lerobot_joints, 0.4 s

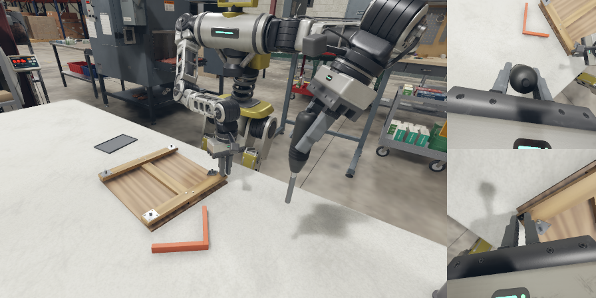R joints 36 -22 -65 64 25 -98 6, 325 172 46, -1 1 -100, 89 -45 -1, 12. L joints 101 76 -95 82 111 -80 -50, 475 426 304, 24 -35 -91, -82 -57 1, 36. Torso joints 453. Base. Camera 857 522 481, -73 -49 -48, -58 82 4
{"right_j1.pos": 35.8, "right_j2.pos": -22.0, "right_j3.pos": -65.5, "right_j4.pos": 63.9, "right_j5.pos": 24.9, "right_j6.pos": -97.8, "right_j7.pos": 5.7, "right_grip.pos": 11, "left_j1.pos": 101.0, "left_j2.pos": 76.4, "left_j3.pos": -94.9, "left_j4.pos": 82.2, "left_j5.pos": 110.8, "left_j6.pos": -80.1, "left_j7.pos": -49.8, "left_grip.pos": 32, "t1.pos": 453.0, "forward.pos": 0.0, "left.pos": 0.0, "turn_left.pos": 0.0}

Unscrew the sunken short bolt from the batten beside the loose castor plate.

{"right_j1.pos": 35.8, "right_j2.pos": -21.9, "right_j3.pos": -65.5, "right_j4.pos": 64.0, "right_j5.pos": 24.9, "right_j6.pos": -97.8, "right_j7.pos": 5.7, "right_grip.pos": 2, "left_j1.pos": 101.1, "left_j2.pos": 76.5, "left_j3.pos": -94.8, "left_j4.pos": 82.2, "left_j5.pos": 110.8, "left_j6.pos": -80.2, "left_j7.pos": -49.8, "left_grip.pos": 23, "t1.pos": 453.1, "forward.pos": -0.2, "left.pos": 0.0, "turn_left.pos": 0.0}
